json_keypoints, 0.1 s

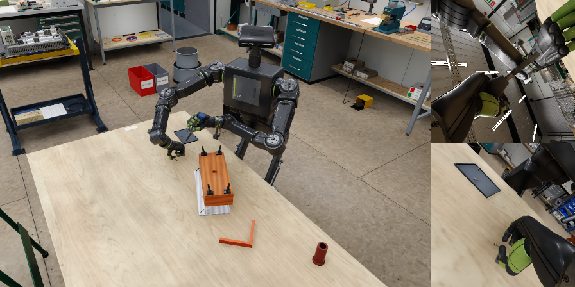R 456 -211 16, -4 1 -100, -96 28 4, 2, tips 18 35 106, 18 59 108, 7 44 74, -10 40 66, -22 39 59. L 466 -105 241, 100 7 7, -5 95 -31, 0, tips 15 -43 124, 17 -52 123, 6 -42 78, -10 -38 74, -23 -36 72. Base. Camera 1591 721 1103, -71 -43 -56, -53 85 2
{"right": {"points": [460.4, -212.1, 136.1, 466.1, -213.9, 15.8, 445.3, -207.8, 16.6], "thumb": [17.8, 34.6, 106.2], "index": [18.2, 59.0, 107.8], "middle": [6.6, 43.6, 73.9], "ring": [-9.8, 40.5, 66.3], "little": [-21.5, 39.0, 59.3]}, "left": {"points": [346.6, -113.4, 232.9, 465.6, -95.2, 237.9, 466.5, -114.2, 244.0], "thumb": [15.4, -42.6, 123.9], "index": [17.0, -52.4, 122.9], "middle": [5.9, -42.4, 77.9], "ring": [-9.6, -38.4, 74.3], "little": [-22.5, -36.5, 71.7]}, "base": [0.0, 0.0, 0.000]}

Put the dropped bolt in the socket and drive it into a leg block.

{"right": {"points": [459.1, -212.2, 122.4, 465.9, -214.4, 2.1, 444.8, -208.1, 2.9], "thumb": [17.9, 34.5, 106.1], "index": [18.2, 59.3, 107.6], "middle": [6.6, 43.6, 73.7], "ring": [-9.8, 40.5, 66.0], "little": [-21.4, 39.0, 58.7]}, "left": {"points": [346.4, -113.2, 234.0, 465.3, -95.0, 238.5, 466.3, -114.0, 244.6], "thumb": [18.0, -56.8, 117.9], "index": [18.8, -40.9, 117.8], "middle": [5.9, -43.3, 73.9], "ring": [-9.7, -40.5, 65.8], "little": [-20.7, -38.8, 59.6]}, "base": [0.0, 0.3, 0.000]}
